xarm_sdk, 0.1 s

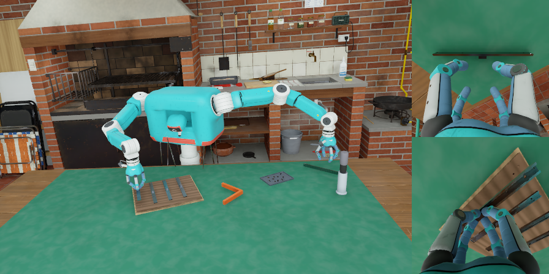R 509 -22 823, -1 0 -100, -64 77 1, 5, tips 0 -8 122, 12 0 124, 0 9 123, -14 0 123. L -69 804 829, 1 0 -100, 45 -89 0, 59, tips 0 37 123, 37 0 123, 0 -36 123, -37 0 123. Base. Camera 1595 907 1543, -85 -42 -33, -42 91 -7
right.set_servo_cartesian([508.6, -21.9, 822.6, 179.6, -0.4, -140.2])
right.set_gripper_position(30)
right.move_thumb(0.0, -8.4, 122.5)
right.move_index(12.3, 0.0, 123.7)
right.move_middle(0.0, 9.5, 122.9)
right.move_ring(-14.3, 0.0, 123.4)
left.set_servo_cartesian([-68.6, 804.0, 828.7, 179.9, -0.3, 26.7])
left.set_gripper_position(401)
left.move_thumb(0.0, 36.6, 123.2)
left.move_index(36.7, 0.0, 123.5)
left.move_middle(0.0, -36.3, 123.1)
left.move_ring(-36.5, 0.0, 122.9)
base.move(0.0, 0.0, 0.0)

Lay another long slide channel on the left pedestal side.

right.set_servo_cartesian([510.2, -19.7, 821.7, 179.5, 0.1, -139.3])
right.set_gripper_position(0)
right.move_thumb(0.0, -3.6, 119.8)
right.move_index(1.5, 2.0, 118.1)
right.move_middle(0.0, 5.0, 120.7)
right.move_ring(-3.2, 1.0, 118.4)
left.set_servo_cartesian([-68.7, 803.7, 829.1, 179.9, -0.3, 26.7])
left.set_gripper_position(402)
left.move_thumb(0.0, 36.5, 123.1)
left.move_index(36.8, 0.0, 123.4)
left.move_middle(0.0, -36.4, 123.0)
left.move_ring(-36.6, 0.0, 122.8)
base.move(-0.1, 0.0, 0.0)
